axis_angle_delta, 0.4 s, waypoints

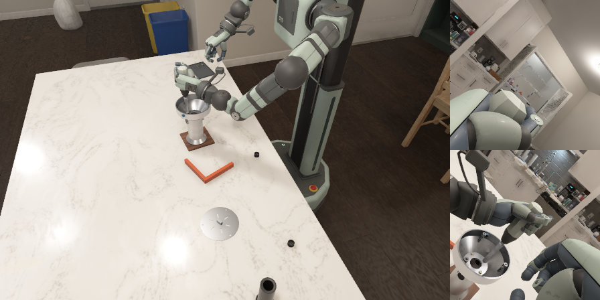R 435 56 1044, 16 18 -97, 97 18 19, 6, tips 15 26 90, 15 53 91, 5 37 62, -8 34 55. L 570 76 1067, 3 -98 19, -99 -6 -14, 0, tips 31 -53 86, 17 -31 65, 5 -27 61, -7 -24 58. Base. Camera 732 1052 1613, -23 -68 -70, -95 32 -1

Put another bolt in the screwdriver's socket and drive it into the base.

right position: 0.1 0.0 0.0; gripper: 0.5; thumb: 0.0 0.1 0.0; index: 0.0 0.0 0.0; middle: 0.0 0.1 0.0; ring: 0.0 0.0 -0.1
left position: 0.0 0.1 -0.3; rotation: -0.60 -0.26 -0.75 0.4; thumb: -0.2 -1.0 -0.6; index: 0.0 -0.6 -2.2; middle: 0.0 -1.0 -1.4; ring: -0.1 -1.0 -1.7
base: 0.0 0.0 0.0
